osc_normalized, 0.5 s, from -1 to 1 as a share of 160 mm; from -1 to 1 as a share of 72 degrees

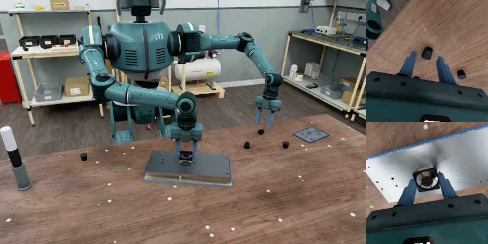R 494 74 78, 0 0 -100, 38 92 0, 48. L 312 516 51, 16 -20 -97, 77 64 0, 45. Base. Camera 1296 -184 656, -85 26 -47, 29 96 1

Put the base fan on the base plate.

[0.005, -0.005, -0.114, 0.000, 0.000, 0.007, 0.30, 0.000, 0.000, 0.000, 0.000, 0.000, 0.000, 0.19, 0.000, 0.000, 0.000]
